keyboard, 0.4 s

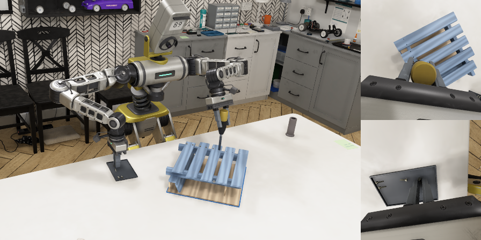R -211 928 1487, 1 100 0, -47 0 88, 9. L 238 719 1525, 26 90 -35, -81 1 -58, 36. Base. Camera 944, 3 42 90, 100 -7 0

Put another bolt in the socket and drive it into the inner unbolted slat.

R> f1 x9 L> x10
